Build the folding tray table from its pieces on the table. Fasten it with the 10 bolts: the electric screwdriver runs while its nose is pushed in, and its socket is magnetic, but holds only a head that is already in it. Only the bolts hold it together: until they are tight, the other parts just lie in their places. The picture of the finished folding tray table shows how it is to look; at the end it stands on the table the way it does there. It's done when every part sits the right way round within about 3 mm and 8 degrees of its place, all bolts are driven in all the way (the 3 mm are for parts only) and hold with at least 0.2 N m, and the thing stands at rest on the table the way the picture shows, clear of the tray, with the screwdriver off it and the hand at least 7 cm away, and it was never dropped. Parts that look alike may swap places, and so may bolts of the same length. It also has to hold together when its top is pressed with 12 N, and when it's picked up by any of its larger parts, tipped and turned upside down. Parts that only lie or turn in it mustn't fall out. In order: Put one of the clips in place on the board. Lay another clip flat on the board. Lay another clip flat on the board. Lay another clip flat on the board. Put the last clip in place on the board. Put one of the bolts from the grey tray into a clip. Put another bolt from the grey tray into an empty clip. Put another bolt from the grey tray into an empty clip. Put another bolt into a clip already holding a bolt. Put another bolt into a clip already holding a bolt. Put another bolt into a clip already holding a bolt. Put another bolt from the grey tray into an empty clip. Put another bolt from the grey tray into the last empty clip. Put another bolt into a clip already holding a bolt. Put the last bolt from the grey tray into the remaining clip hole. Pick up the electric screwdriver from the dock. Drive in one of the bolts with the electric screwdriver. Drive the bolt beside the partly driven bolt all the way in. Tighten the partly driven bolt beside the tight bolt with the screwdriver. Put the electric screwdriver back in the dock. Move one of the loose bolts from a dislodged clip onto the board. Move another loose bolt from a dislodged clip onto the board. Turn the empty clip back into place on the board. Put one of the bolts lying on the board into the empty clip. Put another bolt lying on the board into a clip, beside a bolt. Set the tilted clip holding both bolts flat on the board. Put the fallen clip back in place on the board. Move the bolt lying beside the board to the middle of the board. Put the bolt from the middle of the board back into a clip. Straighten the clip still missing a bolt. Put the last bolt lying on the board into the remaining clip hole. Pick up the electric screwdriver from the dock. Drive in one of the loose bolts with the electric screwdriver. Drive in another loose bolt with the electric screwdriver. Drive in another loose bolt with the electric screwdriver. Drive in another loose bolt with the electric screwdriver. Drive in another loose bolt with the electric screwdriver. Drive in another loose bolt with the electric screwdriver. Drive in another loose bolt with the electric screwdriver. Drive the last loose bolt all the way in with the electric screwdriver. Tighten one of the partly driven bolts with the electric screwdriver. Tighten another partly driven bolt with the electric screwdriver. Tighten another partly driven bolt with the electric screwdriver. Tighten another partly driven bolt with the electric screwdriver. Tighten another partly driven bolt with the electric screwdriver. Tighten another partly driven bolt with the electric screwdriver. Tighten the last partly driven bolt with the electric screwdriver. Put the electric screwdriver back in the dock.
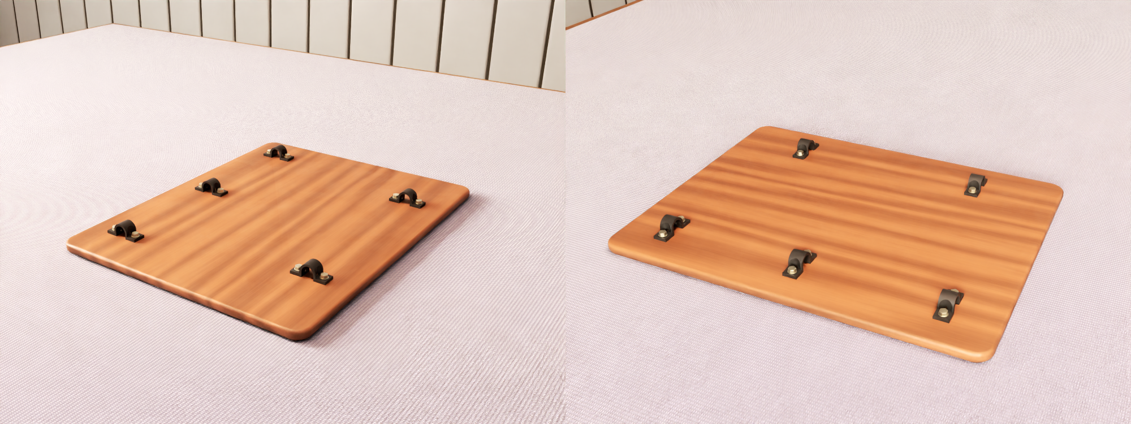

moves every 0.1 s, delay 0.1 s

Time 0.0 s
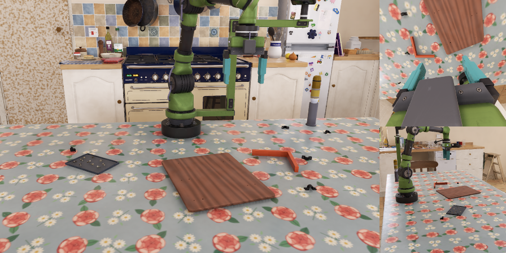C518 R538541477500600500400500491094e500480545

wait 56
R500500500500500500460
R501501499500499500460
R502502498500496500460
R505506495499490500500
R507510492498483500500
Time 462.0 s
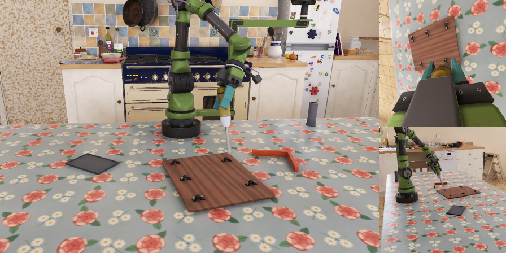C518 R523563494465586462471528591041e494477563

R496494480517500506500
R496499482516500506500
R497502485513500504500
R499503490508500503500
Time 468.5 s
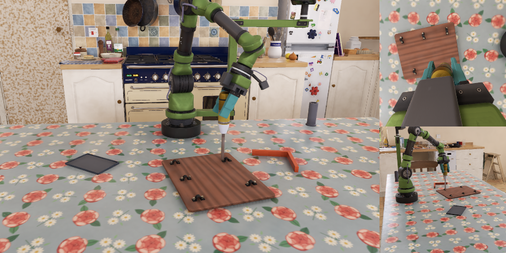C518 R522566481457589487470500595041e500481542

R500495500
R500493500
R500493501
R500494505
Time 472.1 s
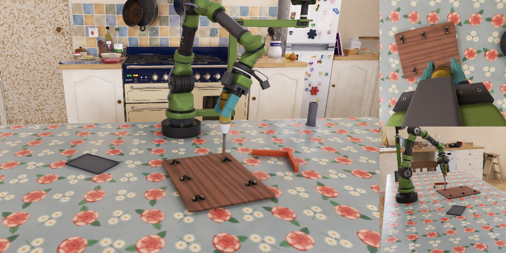C518 R523566481457589486470500595041e502481543

R500503500
R500503499
hold
R500502499
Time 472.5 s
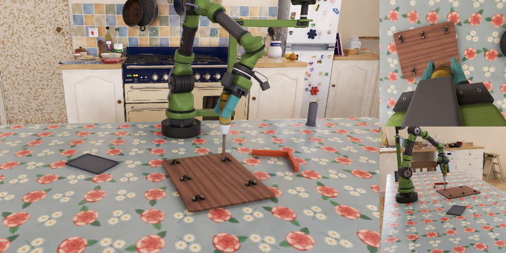C518 R523567482457589487470499595041e503481543

R500503499
hold
R500503499
R500504499
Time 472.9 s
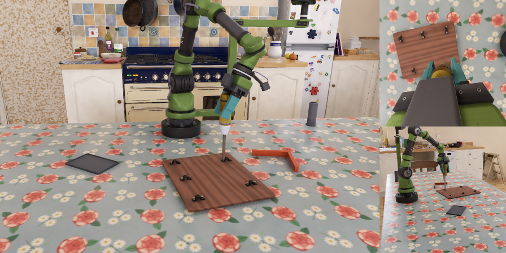C518 R523567482457589487470499595041e503481542

hold
hold
hold
hold
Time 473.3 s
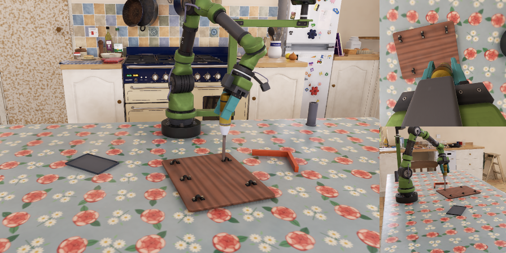C518 R523567481457589487470499595041e503481542

R500503499
hold
R500504499
hold
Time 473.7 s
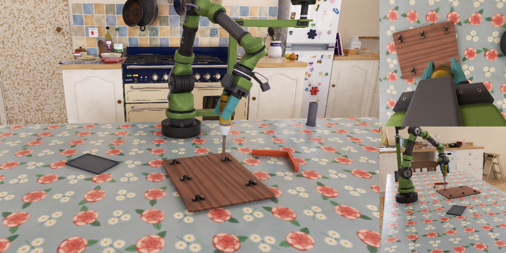C518 R523567481457589487470499595041e503481542

hold
hold
hold
hold
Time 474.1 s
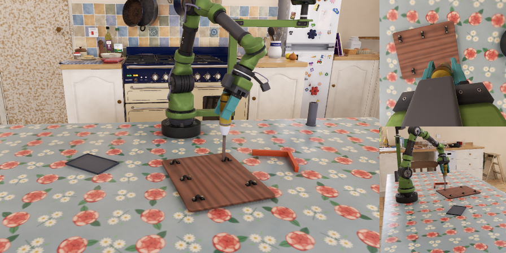C518 R523567481456589487470499595041e503481542

hold
R500505500
hold
hold
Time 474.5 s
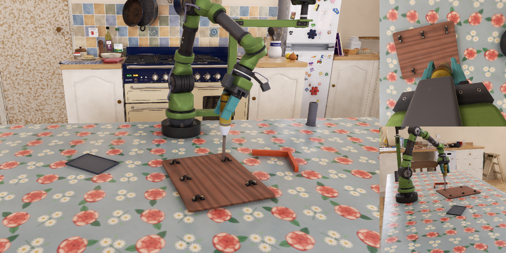C518 R523567481456589487470499595041e503481542

hold
hold
hold
R500506499
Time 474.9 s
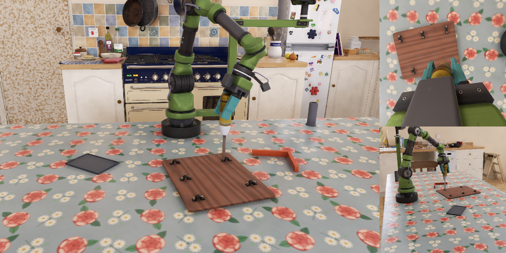C518 R523567481456589487470499595041e503481542

hold
hold
R499506500
hold
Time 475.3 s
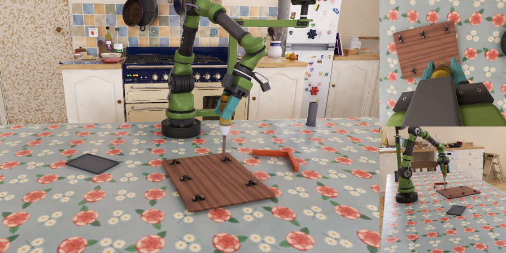C518 R523567481456589487470499595041e503481542

hold
hold
hold
hold
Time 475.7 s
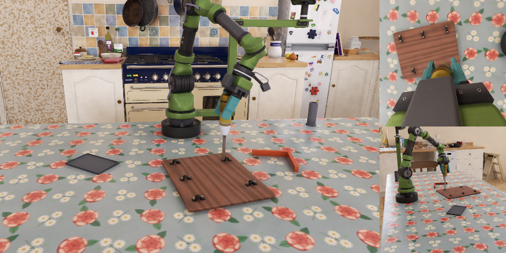C518 R523567481457589487470499595041e503481542

hold
hold
hold
hold
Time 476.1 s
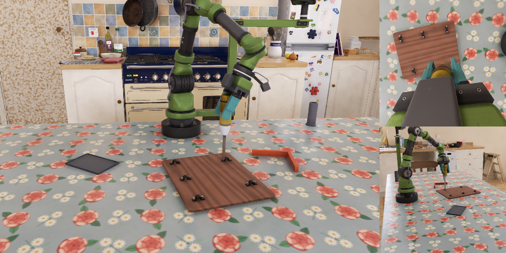C518 R523567481457589487470499595041e503481542

hold
hold
hold
hold
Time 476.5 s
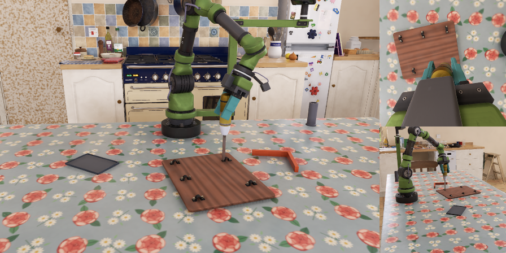C518 R523567481457589487470499595041e503481542

hold
hold
R499504500
R499503500
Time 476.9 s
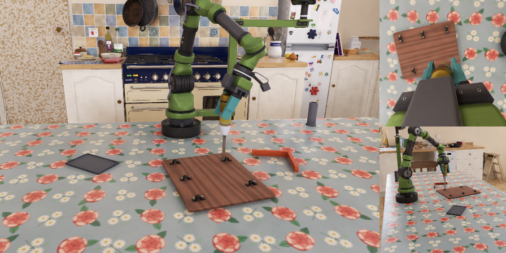C518 R523567481457589487470499595041e503481542

R499501500
R500500500
hold
hold
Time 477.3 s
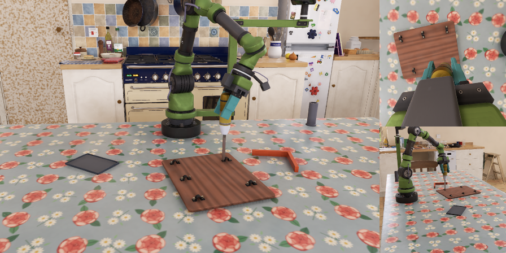C518 R523567481457589487470500595041e503481542

hold
hold
Re507500506
hold
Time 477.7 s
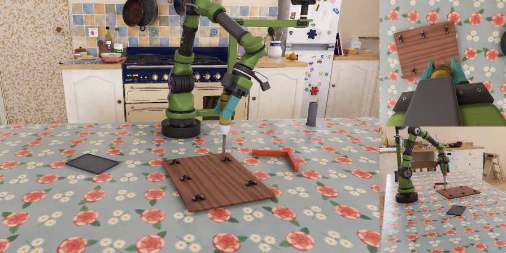C518 R523567481457589487470499595041e504481543

R500500500
R499498500
hold
hold
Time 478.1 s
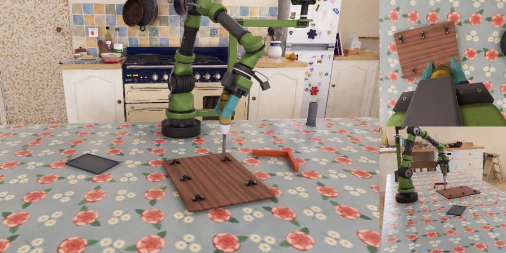C518 R523566481457589487470500595041e504481544

hold
hold
hold
hold
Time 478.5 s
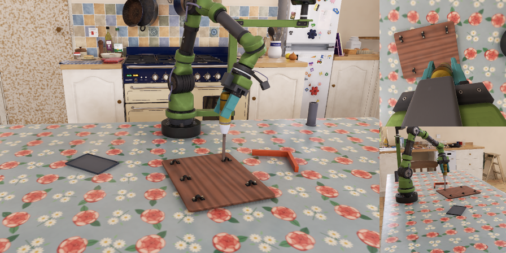C518 R523566481457589487470500595041e504481544

hold
hold
R500499499
hold
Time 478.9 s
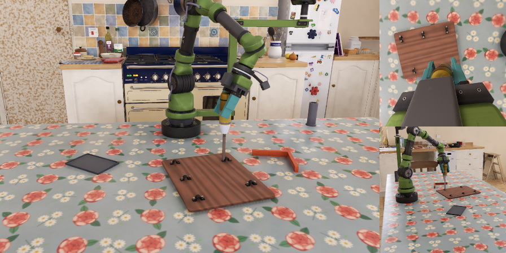C518 R523566481457589487470500595041e504481544

hold
R501499499
hold
hold
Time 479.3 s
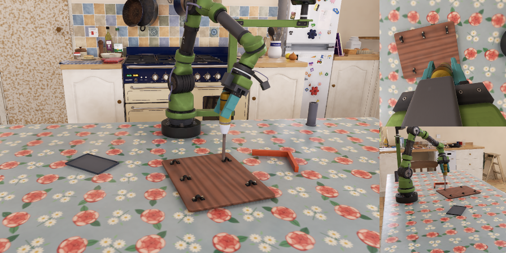C518 R523566481457589487470500595041e504481544

R500500500
R500500501
hold
hold
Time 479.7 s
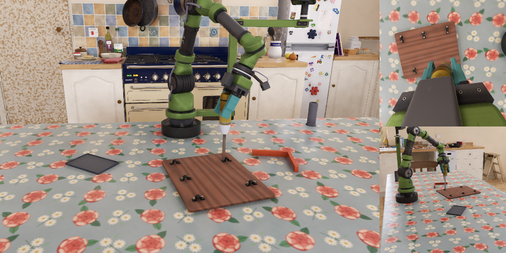C518 R523567481457589486470500595041e504481544

R500499501
hold
R499499500
hold
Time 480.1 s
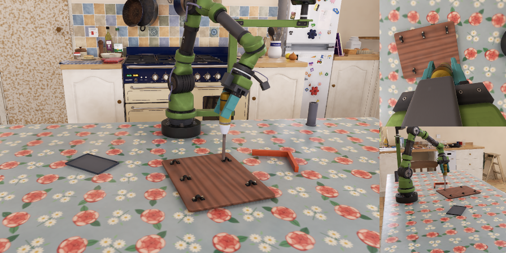C518 R523567481457589486470500595041e504481544

R500499499
R501499499
hold
R502499500
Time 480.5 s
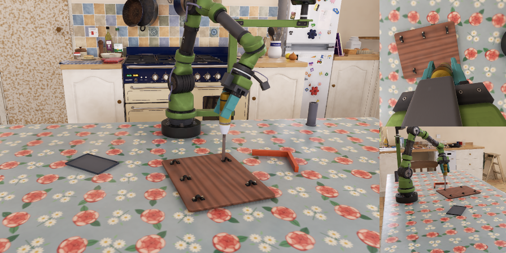C518 R523567481457589486470500595041e504481544

R502499501
R500499502
R499499502
R498499501
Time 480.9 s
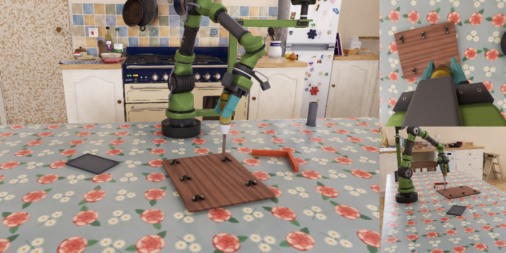C518 R523567482457589486470500595041e504481544

hold
R500499499
R501501499
R501503499
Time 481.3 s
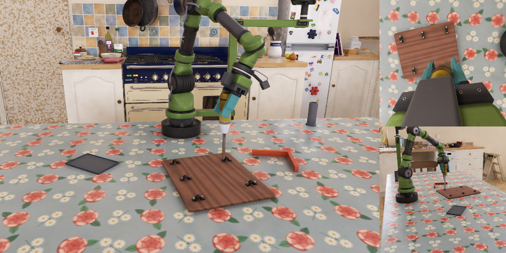C518 R523566481457589487470499595041e504481544

R500504499
R500504499
R500504500
R500504500
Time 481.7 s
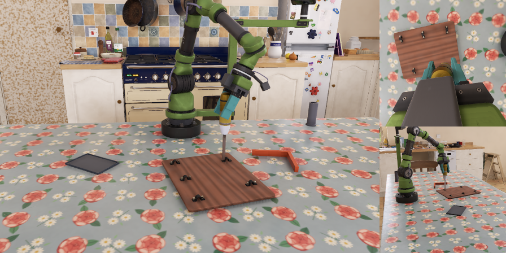C518 R523567481457589487470500595041e504481544

hold
hold
R500503501
R500503501
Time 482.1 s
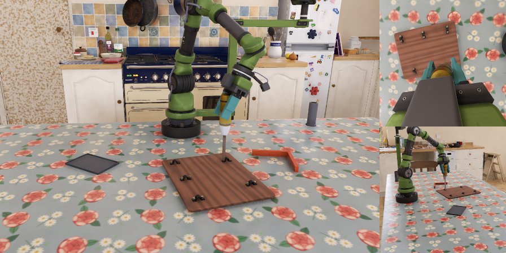C518 R523567481457589486470500595041e504481544

hold
hold
hold
R500504501
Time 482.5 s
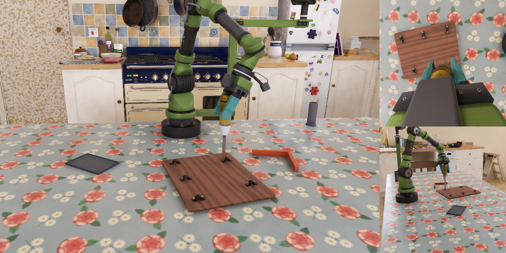C518 R523567481457589486470500595041e505481544

hold
hold
hold
hold
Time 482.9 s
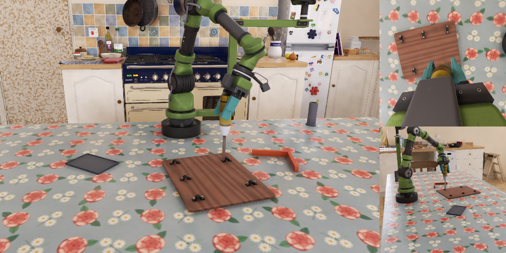C518 R523568481457589486470500595041e505481544

hold
hold
R500504501
hold
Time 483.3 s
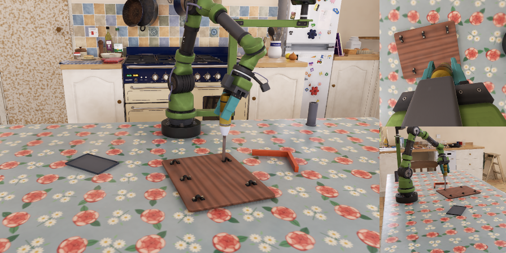C518 R523568481457589486470500595041e505481544

hold
hold
hold
hold
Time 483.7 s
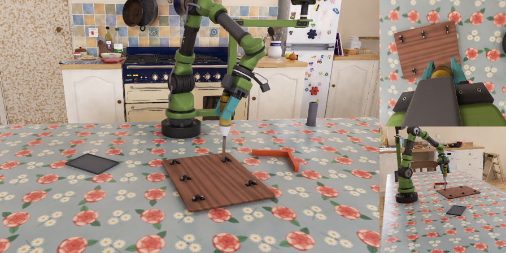C518 R523568481457589486470500595041e505481544

R500504501
hold
hold
hold
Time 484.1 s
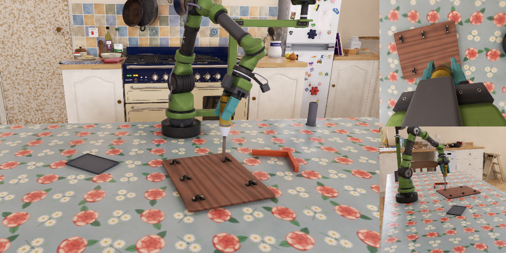C518 R523568481457589486470500595041e505481544

hold
hold
hold
hold
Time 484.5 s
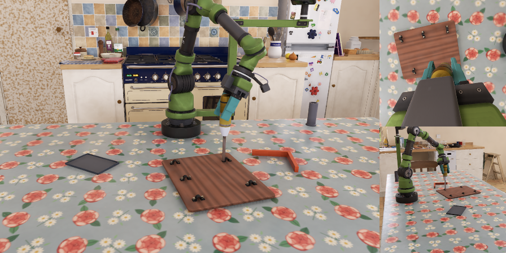C518 R523568481457589486470500595041e505481544

hold
hold
hold
hold
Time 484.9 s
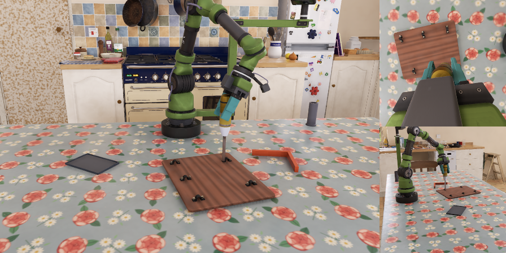C518 R523568481457589486470500595041e505481544

hold
hold
hold
hold
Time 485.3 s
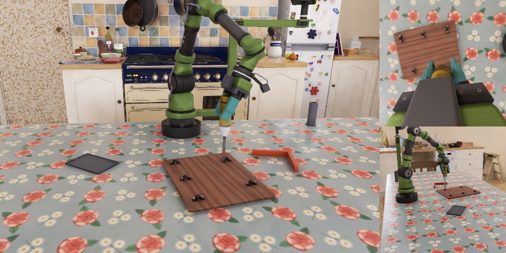C518 R523568481457589486470500595041e505481544

hold
hold
hold
R500501501
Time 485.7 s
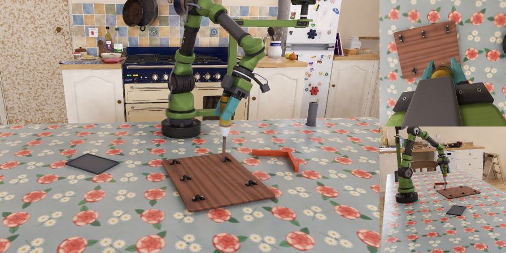C518 R523568481457589486469500595041e505481544

R500499501
R500498501
R500499500
R500499500
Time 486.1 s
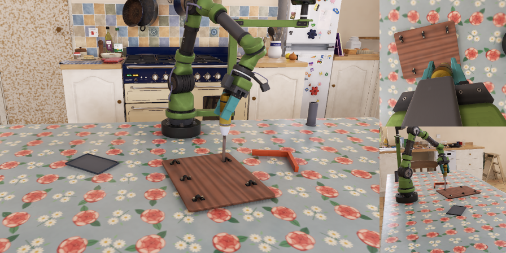C518 R523568481457589486470500595041e505481544

hold
hold
hold
hold
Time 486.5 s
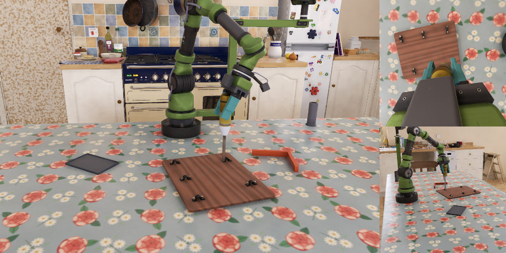C518 R523568481457589486470500595041e504481544

hold
hold
hold
hold
hold
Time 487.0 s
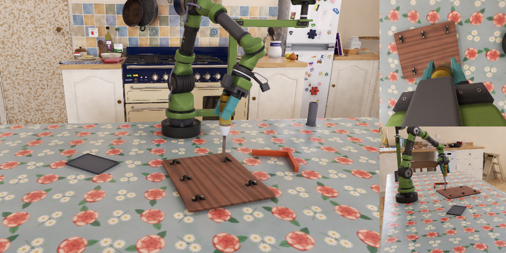C518 R523568481457589486470500595041e504481544

hold
hold
hold
hold
hold
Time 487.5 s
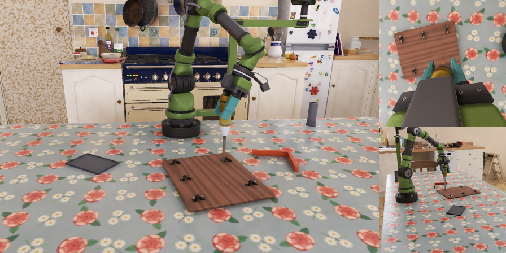C518 R523568481457589486470500595041e504481544

hold
hold
hold
hold
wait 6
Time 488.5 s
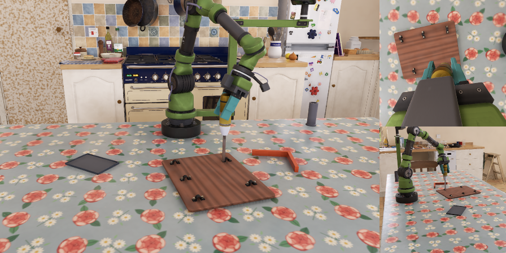C518 R523568481457589486470500595041e504481544

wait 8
R500499500501500500500
R502500495504500501500
R504501489509500503500
R506502484512500504500
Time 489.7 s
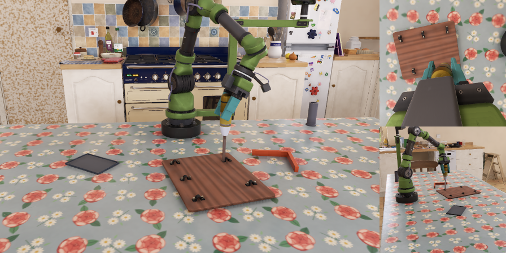C518 R523568480456589490470496595041e505482542

R506503482514500505500
R506505481514500504500
R506506482513500504500
R505506484511500503500
